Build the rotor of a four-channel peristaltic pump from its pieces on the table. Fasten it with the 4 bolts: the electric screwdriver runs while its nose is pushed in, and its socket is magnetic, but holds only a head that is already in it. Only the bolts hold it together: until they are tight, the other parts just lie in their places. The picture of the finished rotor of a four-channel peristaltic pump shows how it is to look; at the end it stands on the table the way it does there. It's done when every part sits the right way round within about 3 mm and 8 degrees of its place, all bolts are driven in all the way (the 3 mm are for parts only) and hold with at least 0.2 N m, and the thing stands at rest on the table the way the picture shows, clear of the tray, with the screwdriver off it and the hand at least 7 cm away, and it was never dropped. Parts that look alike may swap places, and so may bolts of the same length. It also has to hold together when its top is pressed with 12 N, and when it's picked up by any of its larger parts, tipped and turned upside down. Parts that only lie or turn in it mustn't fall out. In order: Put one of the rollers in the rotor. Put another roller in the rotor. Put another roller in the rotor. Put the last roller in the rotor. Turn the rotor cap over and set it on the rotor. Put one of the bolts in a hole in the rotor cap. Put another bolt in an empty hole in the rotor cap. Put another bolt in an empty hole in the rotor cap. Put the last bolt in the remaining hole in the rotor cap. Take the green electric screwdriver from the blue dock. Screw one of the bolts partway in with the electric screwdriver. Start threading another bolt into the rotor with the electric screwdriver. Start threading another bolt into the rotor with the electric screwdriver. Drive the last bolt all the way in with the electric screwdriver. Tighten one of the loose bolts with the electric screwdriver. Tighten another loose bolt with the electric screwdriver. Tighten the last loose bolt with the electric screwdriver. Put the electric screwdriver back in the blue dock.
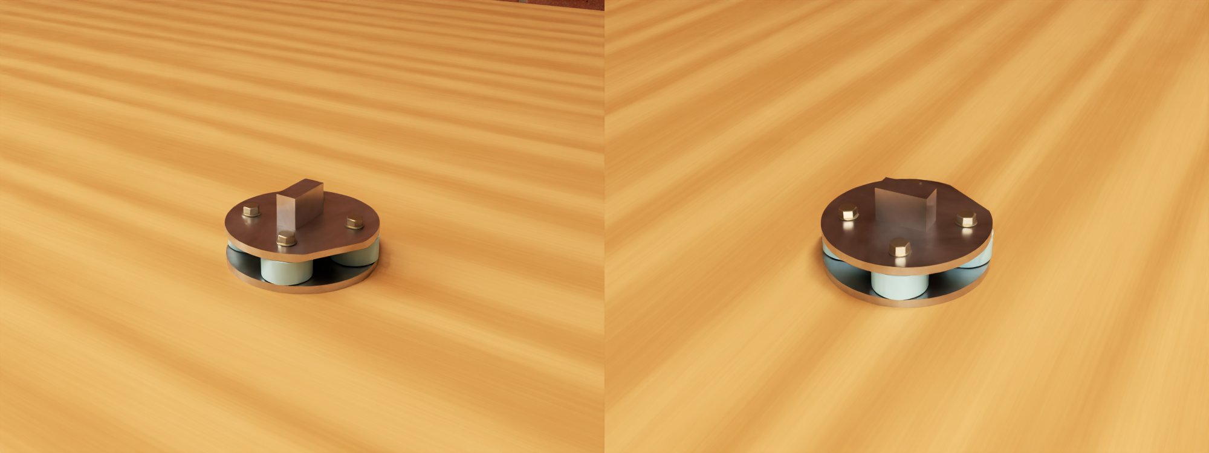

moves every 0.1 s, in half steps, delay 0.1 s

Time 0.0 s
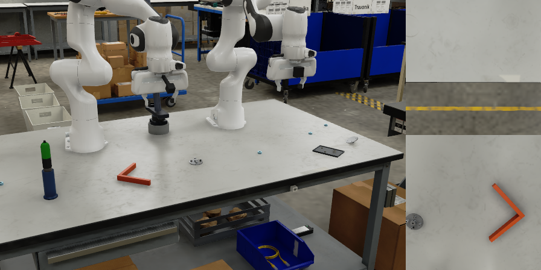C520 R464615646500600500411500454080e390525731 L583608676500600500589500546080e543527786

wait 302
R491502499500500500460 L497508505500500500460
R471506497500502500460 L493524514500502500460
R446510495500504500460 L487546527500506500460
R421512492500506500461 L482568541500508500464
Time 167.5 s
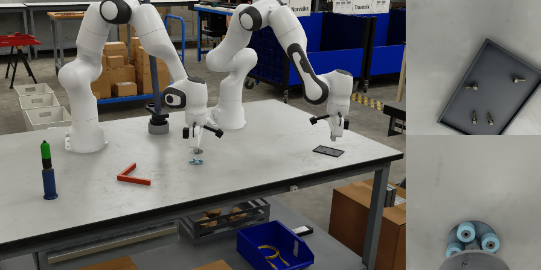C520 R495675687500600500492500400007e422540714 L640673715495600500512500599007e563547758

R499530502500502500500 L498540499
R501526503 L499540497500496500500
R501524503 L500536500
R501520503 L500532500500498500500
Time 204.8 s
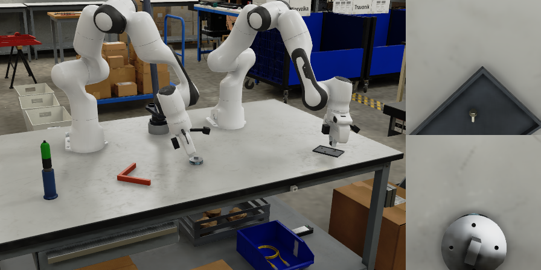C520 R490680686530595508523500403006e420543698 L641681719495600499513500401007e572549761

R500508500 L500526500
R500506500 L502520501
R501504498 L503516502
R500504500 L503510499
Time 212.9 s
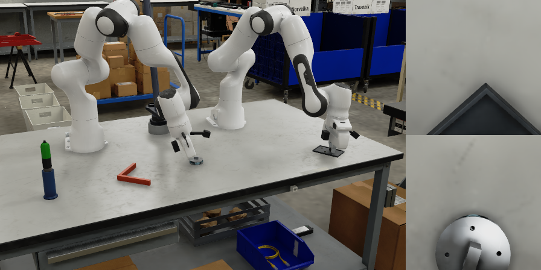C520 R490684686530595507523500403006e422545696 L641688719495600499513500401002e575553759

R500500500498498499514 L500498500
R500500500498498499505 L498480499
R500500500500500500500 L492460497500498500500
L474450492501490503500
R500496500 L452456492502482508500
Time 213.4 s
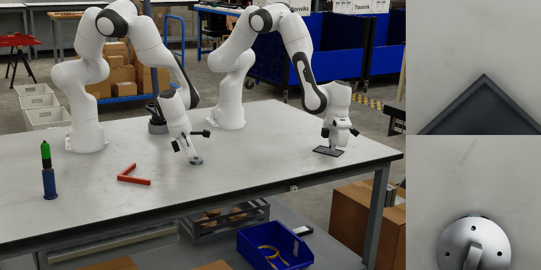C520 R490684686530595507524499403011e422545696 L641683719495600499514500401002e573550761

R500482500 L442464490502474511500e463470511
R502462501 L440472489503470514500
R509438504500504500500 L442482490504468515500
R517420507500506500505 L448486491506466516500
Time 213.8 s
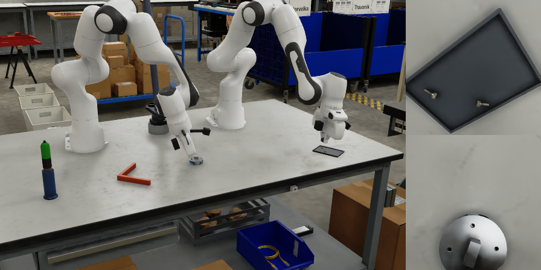C520 R490680686530595507524499403011e420542699 L629676717488599498531502405002e565543764

R525410512501508498500 L450490492506466516500
R529410517499508497500 L452490492507468514500
R534416521499508497497 L452492492507468514500
R537422520501508498500 L455490491507468514500
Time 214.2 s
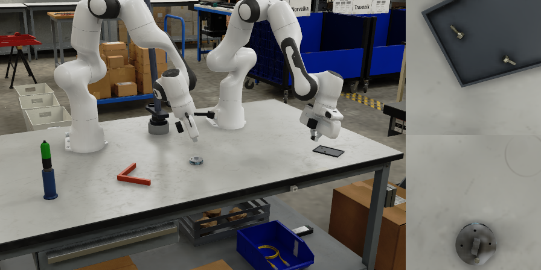C520 R495662688532595505518500402016e410532713 L618673715478597498554511416002e562541765

R535434516501508498500 L457490493509468516500
R532448514499508497500 L455492491509468516500
R528470512501506498500 L455494491509468516500
R528488509501506498500 L457492493510470517500
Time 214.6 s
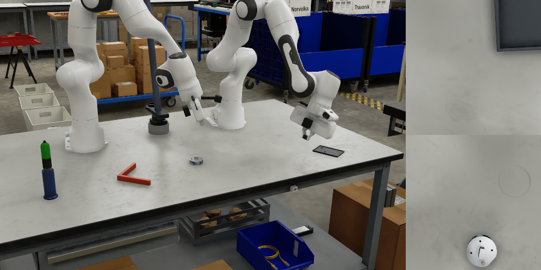C520 R502648692533594503512499401013e403529718 L609671713468595497571522433002e560539767

R518506505 L456492490513470516500
R509514504 L456492490513470516500
R504510501 L453492490513470516500
L455490491514470515500
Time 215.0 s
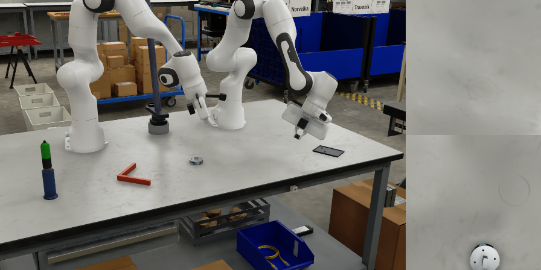C520 R506647693533594503509500400013e405530718 L599670711457590496581536454002e558538767

L455490491514470515500
L455492491516470516500
L455492491516472516500
R500500500 L455492491516474516500
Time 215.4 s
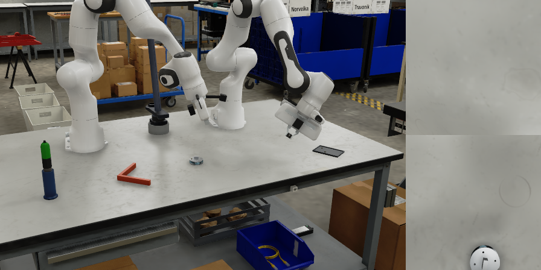C520 R506648693534594503509500400013e406530718 L590668709448586495584549478002e556537768

L457492493518472517500
L455494491520472516500
L456492490520474516500
L456492490519476515500
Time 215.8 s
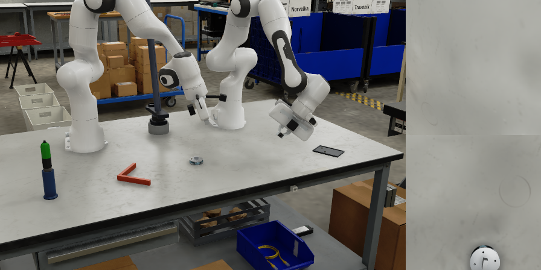C520 R506648693534594503509500400013e406530718 L580666707440580494580561504002e555537768

L455492491520474516500
L454492493520474516500
L457492493520476516500
L458490491522478517500
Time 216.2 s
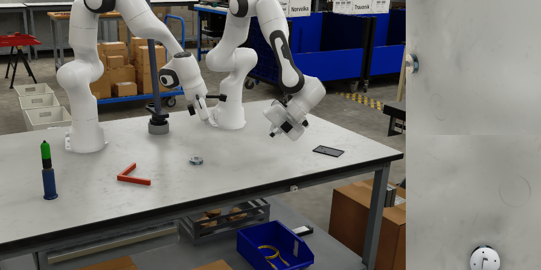C520 R506648693534594503509500400013e406530718 L570665705432573493569567528002e554536767

L456490490525478517500e488502492
L455492491525478517500
L454492493525478517500
L455490491525478517500
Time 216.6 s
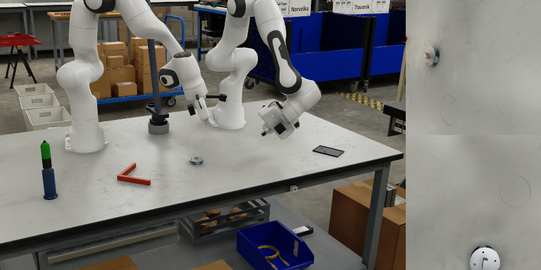C520 R506648693534594503509500400013e406530718 L561663703424565493553567551002e552537766

L453490490526480515500
L455490491526480515500
L457492493526482515500
L458490491527482518500
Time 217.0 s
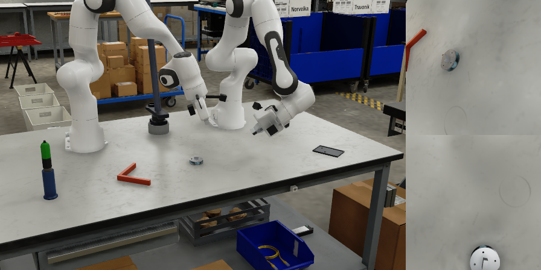C520 R506648693534594503509500400013e406530718 L551661701418557492536561571002e550537765

L455492491527482518500
L455492491528484516500
L455492491528484516500
L455492491528484516500
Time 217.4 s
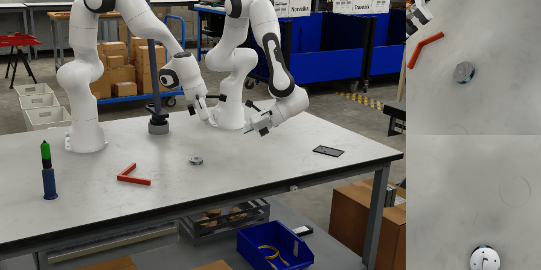C520 R506648693534594503509500400013e406530718 L541659699413548492518548586002e549538764

L454492493529486517500
L451492494530488516500
L448492491530488516500
L443492491529488517500
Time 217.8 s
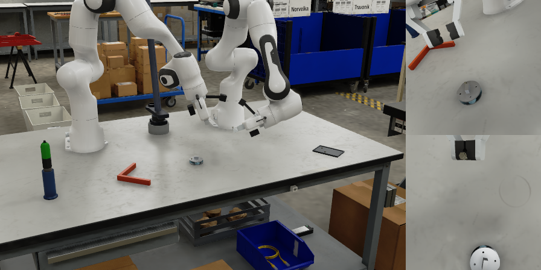C520 R506648693534594503509500400013e406530718 L531657697408539492503528596002e548538762

L439494490529488517500
L437496489527490513500
L441500491519494511500
L448504494512496508500
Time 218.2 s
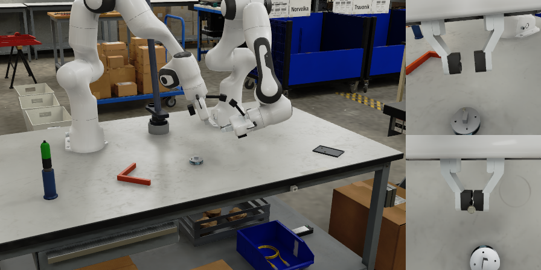C520 R506648693534594503509500400013e406530718 L518656694405529491493506600002e545540760

L459508496507498504500
L472508498
L487504498
hold
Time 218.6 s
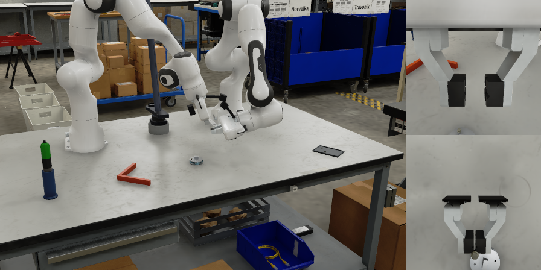C520 R506648693534594503509500400013e406530718 L509657693404526491491500600002e543541758

L500500500
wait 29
R503508499
R507518497
R508524498
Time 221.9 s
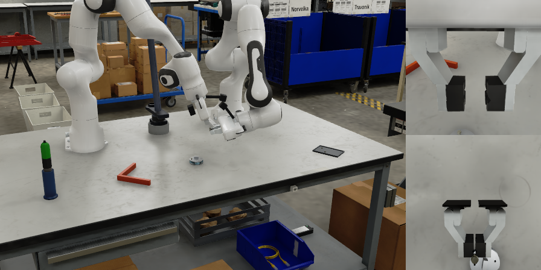C520 R506648693534594503509500400013e406530718 L509657693404526491491500600002e543541758

R508522498
R506518499
R504512501
R503508502
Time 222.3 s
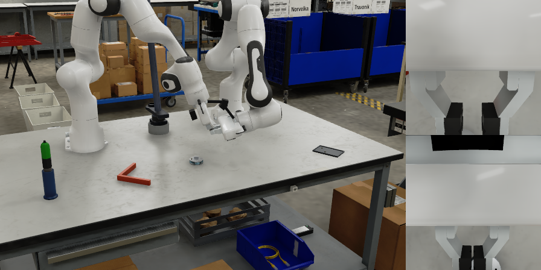C520 R508653693534594503509500400013e411532716 L509657693404526491491500600002e543541758

hold
hold
hold
R500500500500500500487
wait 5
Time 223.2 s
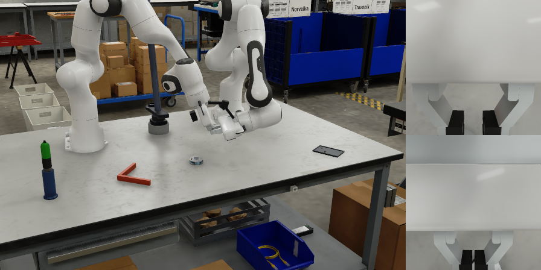C520 R508654693534594503509500400013e412533716 L509657693404526491491500600002e543541758

hold
hold
hold
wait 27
L500500500500500500514
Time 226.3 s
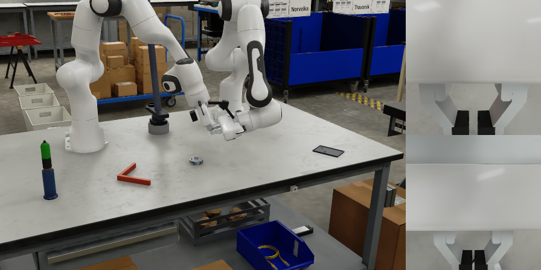C520 R508654693534594503509500400006e412533716 L509657693404526491491500600002e543541758

L500500500500500500508
hold
hold
hold
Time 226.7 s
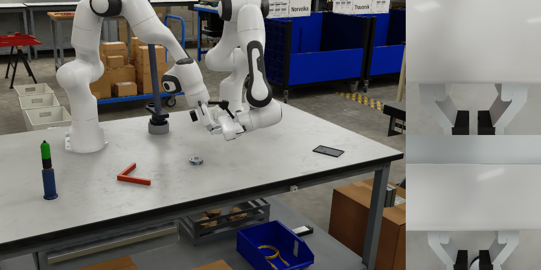C520 R508654693534594503509500400006e412533716 L509657693404526491491500600010e543541758

hold
L504498501
L525494502
L548490504498500499500
L571492509494500494500
